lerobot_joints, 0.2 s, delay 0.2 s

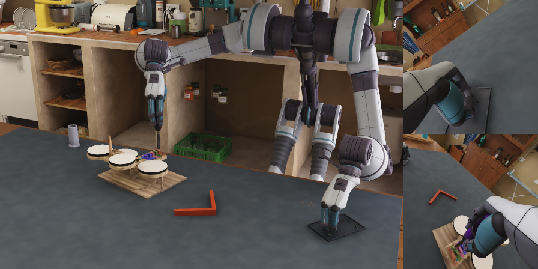R joints 54 67 -16 120 68 -74 16, 646 -370 976, -2 1 -100, 94 34 -1, 25, tips 22 35 153, 33 80 154, 9 81 154. L joints 46 17 -1 104 18 -82 5, 762 286 769, 3 -3 -100, -100 3 -3, 0, tips 24 -50 133, 28 -66 135, 9 -54 85. Torso joints 419. Base. Camera 2017 472 1547, -84 -41 -37, -44 90 0
{"right_j1.pos": 53.9, "right_j2.pos": 67.5, "right_j3.pos": -15.8, "right_j4.pos": 120.3, "right_j5.pos": 68.0, "right_j6.pos": -74.4, "right_j7.pos": 16.0, "right_grip.pos": 21, "right_thumb_x.pos": 22.1, "right_thumb_y.pos": 35.4, "right_thumb_z.pos": 152.8, "right_index_x.pos": 33.1, "right_index_y.pos": 79.6, "right_index_z.pos": 154.4, "right_middle_x.pos": 8.8, "right_middle_y.pos": 81.3, "right_middle_z.pos": 153.7, "left_j1.pos": 45.7, "left_j2.pos": 17.1, "left_j3.pos": -1.5, "left_j4.pos": 104.4, "left_j5.pos": 18.1, "left_j6.pos": -81.8, "left_j7.pos": 5.1, "left_grip.pos": 0, "left_thumb_x.pos": 23.9, "left_thumb_y.pos": -49.6, "left_thumb_z.pos": 132.7, "left_index_x.pos": 27.7, "left_index_y.pos": -65.7, "left_index_z.pos": 135.0, "left_middle_x.pos": 9.1, "left_middle_y.pos": -54.4, "left_middle_z.pos": 84.7, "t1.pos": 419.5, "forward.pos": 0.0, "left.pos": 0.0, "turn_left.pos": 0.0}

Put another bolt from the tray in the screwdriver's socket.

{"right_j1.pos": 53.9, "right_j2.pos": 67.5, "right_j3.pos": -15.8, "right_j4.pos": 120.4, "right_j5.pos": 68.1, "right_j6.pos": -74.5, "right_j7.pos": 16.1, "right_grip.pos": 8, "right_thumb_x.pos": 23.1, "right_thumb_y.pos": 61.3, "right_thumb_z.pos": 144.7, "right_index_x.pos": 31.3, "right_index_y.pos": 68.5, "right_index_z.pos": 151.3, "right_middle_x.pos": 8.3, "right_middle_y.pos": 67.3, "right_middle_z.pos": 147.8, "left_j1.pos": 45.8, "left_j2.pos": 17.3, "left_j3.pos": -1.5, "left_j4.pos": 104.6, "left_j5.pos": 18.6, "left_j6.pos": -82.0, "left_j7.pos": 4.8, "left_grip.pos": 0, "left_thumb_x.pos": 23.9, "left_thumb_y.pos": -51.6, "left_thumb_z.pos": 131.7, "left_index_x.pos": 27.7, "left_index_y.pos": -64.3, "left_index_z.pos": 134.0, "left_middle_x.pos": 9.0, "left_middle_y.pos": -54.4, "left_middle_z.pos": 84.3, "t1.pos": 419.5, "forward.pos": -0.2, "left.pos": 0.0, "turn_left.pos": 0.0}
